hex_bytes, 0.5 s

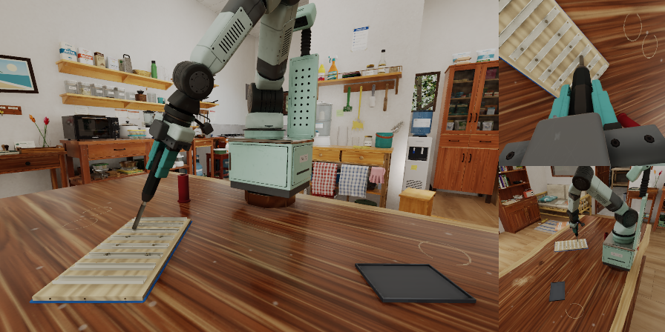R -219 94 528, -43 90 6, -76 -39 52, 28. Camera 270, 0 16 99, 100 -1 0

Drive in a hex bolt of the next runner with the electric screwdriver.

8B682870CB6C665801FFF
